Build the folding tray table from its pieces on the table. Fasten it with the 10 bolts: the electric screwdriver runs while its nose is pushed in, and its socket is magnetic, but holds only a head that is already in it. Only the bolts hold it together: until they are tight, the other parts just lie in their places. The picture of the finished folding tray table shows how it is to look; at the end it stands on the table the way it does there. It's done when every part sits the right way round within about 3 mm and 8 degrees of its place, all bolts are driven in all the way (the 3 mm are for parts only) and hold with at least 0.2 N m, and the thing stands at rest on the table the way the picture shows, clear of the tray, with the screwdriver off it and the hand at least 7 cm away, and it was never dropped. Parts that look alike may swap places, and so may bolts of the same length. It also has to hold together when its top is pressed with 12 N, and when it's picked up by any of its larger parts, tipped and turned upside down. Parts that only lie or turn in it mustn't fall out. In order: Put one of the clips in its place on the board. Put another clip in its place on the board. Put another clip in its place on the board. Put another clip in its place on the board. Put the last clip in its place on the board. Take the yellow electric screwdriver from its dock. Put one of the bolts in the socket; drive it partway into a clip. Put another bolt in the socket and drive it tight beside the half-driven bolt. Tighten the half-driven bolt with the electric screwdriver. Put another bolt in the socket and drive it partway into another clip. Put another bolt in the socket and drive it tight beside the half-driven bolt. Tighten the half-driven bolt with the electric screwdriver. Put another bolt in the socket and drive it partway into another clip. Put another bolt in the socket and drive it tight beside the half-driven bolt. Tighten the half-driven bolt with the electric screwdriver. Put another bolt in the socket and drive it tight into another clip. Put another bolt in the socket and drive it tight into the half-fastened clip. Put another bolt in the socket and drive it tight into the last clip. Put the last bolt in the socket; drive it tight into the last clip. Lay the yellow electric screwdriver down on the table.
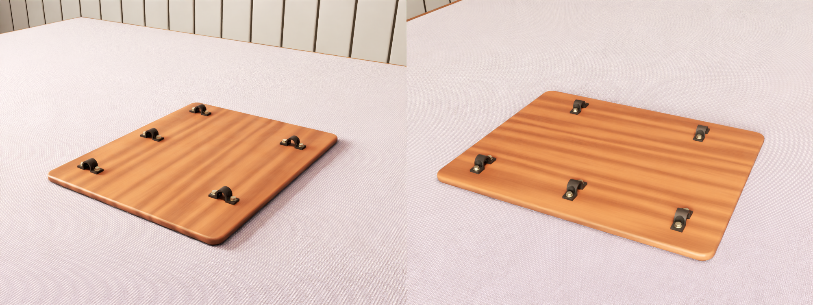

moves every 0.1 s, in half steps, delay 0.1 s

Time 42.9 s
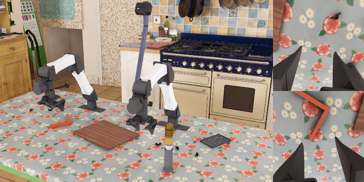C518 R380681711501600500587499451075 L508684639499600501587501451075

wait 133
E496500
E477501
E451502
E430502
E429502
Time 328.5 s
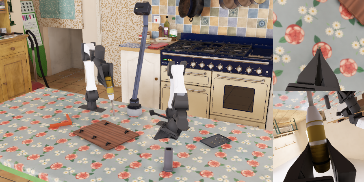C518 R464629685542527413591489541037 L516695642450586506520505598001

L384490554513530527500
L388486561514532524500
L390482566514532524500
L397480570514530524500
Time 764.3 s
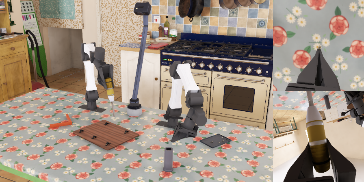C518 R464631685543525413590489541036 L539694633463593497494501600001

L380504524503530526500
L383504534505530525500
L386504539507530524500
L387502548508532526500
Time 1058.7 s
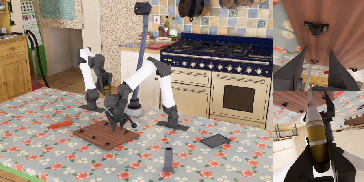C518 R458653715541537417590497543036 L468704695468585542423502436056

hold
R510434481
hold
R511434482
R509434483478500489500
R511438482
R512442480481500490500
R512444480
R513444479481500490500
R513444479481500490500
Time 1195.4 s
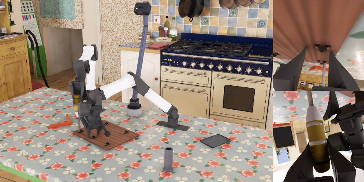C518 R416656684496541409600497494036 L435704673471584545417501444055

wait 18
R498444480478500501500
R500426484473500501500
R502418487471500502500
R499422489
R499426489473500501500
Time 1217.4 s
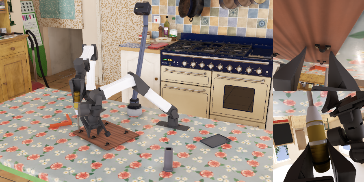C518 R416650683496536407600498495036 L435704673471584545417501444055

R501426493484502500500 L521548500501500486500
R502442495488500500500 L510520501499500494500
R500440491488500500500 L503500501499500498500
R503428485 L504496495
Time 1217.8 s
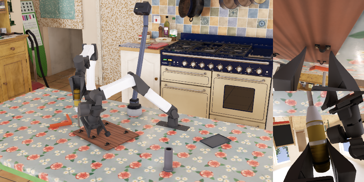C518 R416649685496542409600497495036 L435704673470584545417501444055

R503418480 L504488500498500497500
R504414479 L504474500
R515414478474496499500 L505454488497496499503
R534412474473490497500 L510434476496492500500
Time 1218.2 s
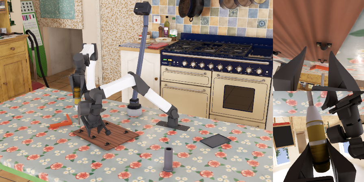C518 R417645685497542409600497496036 L436700673471584545418502443058

R555408471472484495500 L523430455494486501488
R578398467467478494500 L547450428493478499500
R592392468461474492500 L564468411493470499482
R599390472462472489500 L578478406494466497500
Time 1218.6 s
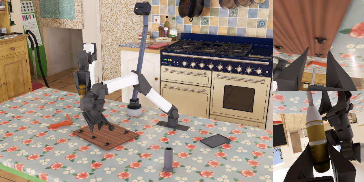C518 R428641683507538408600495506036 L441693664468586541423502436038

R601388475462470489500 L581484408493466495492
R605386482463470487500 L584490416493466495500
R608384492462470485500 L590494424493466495491
R606384497462470485500 L597496432494466494500
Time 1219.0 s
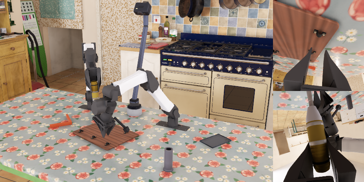C518 R448634682528531409596492526036 L460693646463588529442503419021

R600392499463472484500 L603494435494466494493
R582412499469476485500 L606492440494466494500
R563426501472482486500 L608492444493466495500
R539426501472490486500 L608494451493464495500
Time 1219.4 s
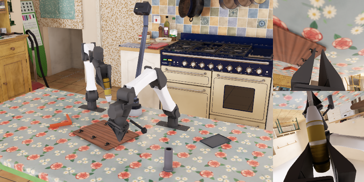C518 R463631684542527413591490541036 L480694634463591520461504408014

R521426497472494486500 L611494453494462494500
L614492454495460491500
L616490457495460491503
R510428497 L617492466495460491500
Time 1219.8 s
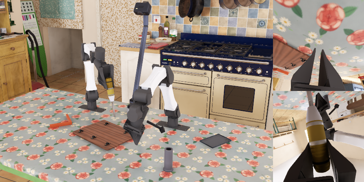C518 R465631684543525414590490542036 L499694627464593510482504402014

L619492474495460491495
L618492482496460493500
L618494489496460493500
L617494496497460490500
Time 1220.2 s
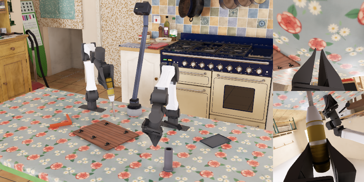C518 R465631684543525414590490542036 L522694622467594501509504400012

L617496500497458490500
L620496501497458490500
L622496505499456489500
L623494511499456489500
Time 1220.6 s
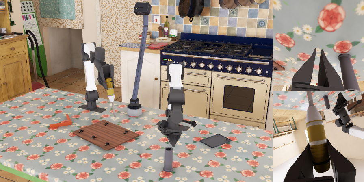C518 R465631684543525414590490542036 L548694623475597493539503408012

L624494517500454491500
L623494527500454491500
L623494534500454488500
L617494544502454487500
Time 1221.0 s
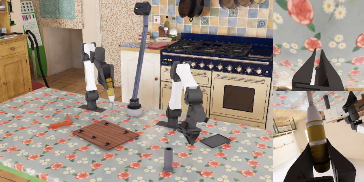C518 R465631684543525414590490542036 L568694626482598488562502421012

L611496545503456489500
L612500547504456491500
L615504550504454491500
L615506552504452491500
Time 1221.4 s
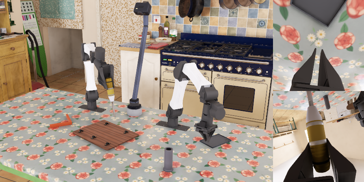C518 R465631684543525414590490542036 L590694635492599488582499442012

L611508559507452492500
L606508566507454492500
L595510575507456492500
L582516580508458493500
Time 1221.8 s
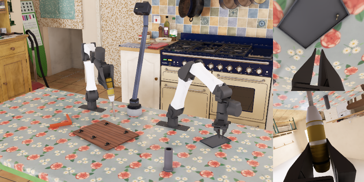C518 R465631684543525414590490542036 L610695648500600490595497470012

L562528573509464495500
L538542555508476498500
L519548533505486502500
L510544517
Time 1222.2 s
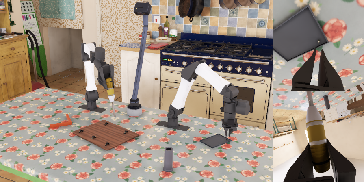C518 R465631684543525414590490542036 L621699660505600494599495489012

L506532510
L502522508
hold
hold
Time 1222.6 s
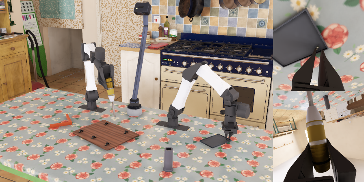C518 R465631684543525414590490542036 L621703661504600494599495490012

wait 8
L502508503
L501506502
L501502502500496500500
L501500502
L498508501501498502500
L497518504504500503500
L497522504505500504500
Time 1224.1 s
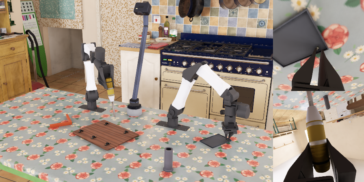C518 R465631684543525414590490542036 L621703660504600494599495490012

L497522506505498504500
L495520503505500504500
L496518505505500504500
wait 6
L496520505
hold
hold
hold
L496518505
L498510505501500502500
L499502507499500498500
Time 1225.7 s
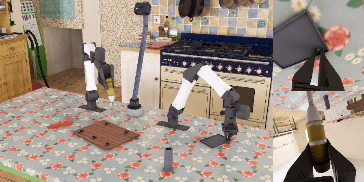C518 R465631684543525414590490542036 L621704661503600495599497490012

L497498511
L494496515499502498500
L494498515
L496500514
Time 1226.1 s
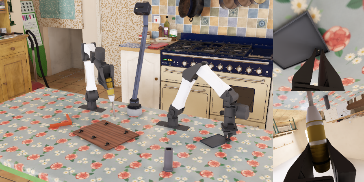C518 R465631684543525414590490542036 L620704662504600495599496489012

L500504509
L501506506499500498500
L502504503499500498500
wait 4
L502504503499500498497
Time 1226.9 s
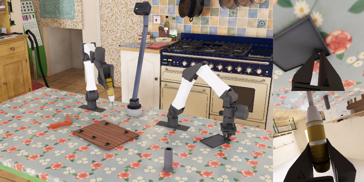C518 R465631684543526414590490542036 L620705663503600496599497490012

hold
L504504503499500498497
hold
hold
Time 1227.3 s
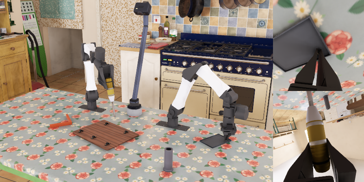C518 R465631684543526414590490542036 L619705663503600496599497490006

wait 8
L504494503499498498500
L504480500498494497500
L503476501499478498500
L502482503501454497500
L503490501500436496500
L503500498497428495500
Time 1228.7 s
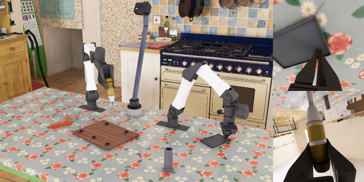C518 R465631684544526414590490542036 L619703663503600496600497504006

L501512502499440498500
L499522507503464501500
L498524508
L499520507503494501500
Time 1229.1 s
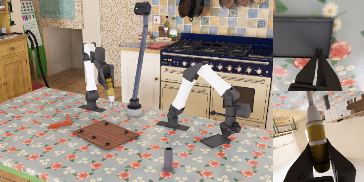C518 R465631684544526414590490542036 L618704663505600497591497540006

hold
hold
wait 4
L502500503501498497500
L502490499498500497508
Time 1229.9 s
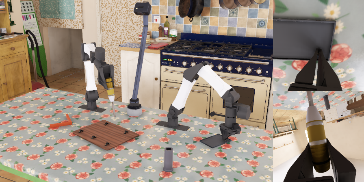C518 R465631684544526414590490542036 L617705663505600497591497541006

L503488498
hold
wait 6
L504486500
L504480500
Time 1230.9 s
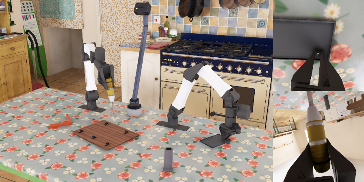C518 R465631684544526414590490542036 L617705663505600497591497541014

L503476498
L505474497
L507474496495500496503
L507478492490502494500
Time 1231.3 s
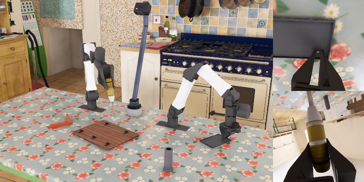C518 R465631684544526414590490542036 L617704663505600497591497541015

L508484486486502492497
L508490486483502491500
L507496492487502493497
L504498495491502496500
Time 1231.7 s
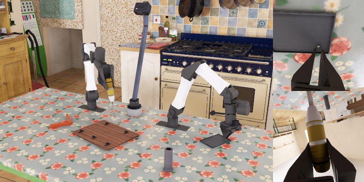C518 R465631684544526414590490542036 L618702661509599489591496541011

hold
hold
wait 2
L502494499495500498503
hold
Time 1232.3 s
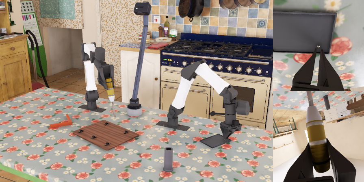C518 R465631684544526414590490542036 L619702661509599488591496540011

L503494498496502497497
hold
hold
hold
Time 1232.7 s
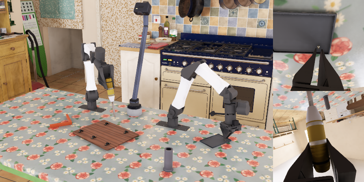C518 R465631684544526414590490542036 L618702661509599488592496540011

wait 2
L506494494495496496500
L509496492494488494503
L513496490493480492500
L514496488495476491500
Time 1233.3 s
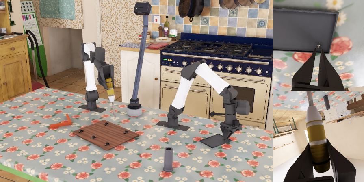C518 R465631684544526414590490542036 L619703660511599487589496544014

L512496493496478493497
L510496497
hold
hold
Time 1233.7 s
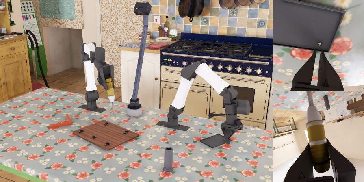C518 R465631684544526414590490542036 L620702659514598487584495553011

L510498497500498496500
hold
L511498499500498496503
hold
L507498496500498496497
hold
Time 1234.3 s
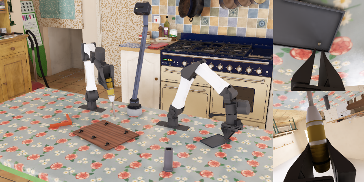C518 R465631684544526414590490542036 L620702659514598487584495553012

hold
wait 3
L508498498498498497503
hold
L507498496500498496497
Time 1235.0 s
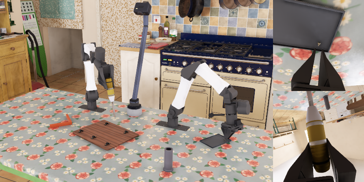C518 R465631684544526414590490542036 L620702659514598487584495554014

L505498497
L506498499501494497500
L503498501499492498500
L503498501501492497500
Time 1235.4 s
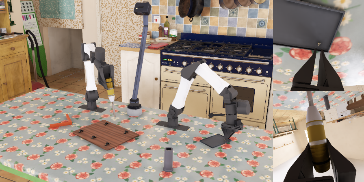C518 R465631684544526414590490542036 L620702659515598488583494555011

L497506499503496501500
L497516502505498504500
L495522503506498506500
L497520504
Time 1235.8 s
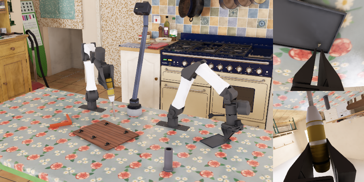C518 R465631684544526414590490542036 L619704659514598489582495557011

L497516504505500504500
L497514502
hold
L498512501
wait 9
L497512502504500503489
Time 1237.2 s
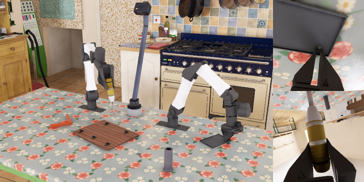C518 R465631684544526414590490542036 L619705660512599490582495557011

hold
hold
hold
hold
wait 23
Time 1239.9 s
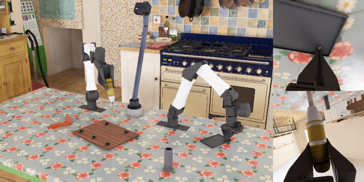C518 R465631685544526414590490542036 L619705659512599490582496557001

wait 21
L501496502501500502500
L503474501499500498500
L498450492
L493432483495500498500
L476428465489500501500
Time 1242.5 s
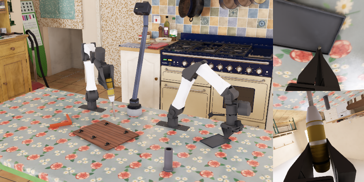C518 R465631685544526414590490542036 L618701659511599491582496557001

L452442447488500507500
L424462435487502514500
L405476434488500519500
L391484437489500522500
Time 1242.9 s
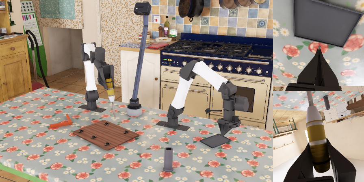C518 R465631685544526414590490542036 L608694650504599485582505557001

L385488443493498525500
L378494451497498527500
L378496459500500528500
L377496466501500527500
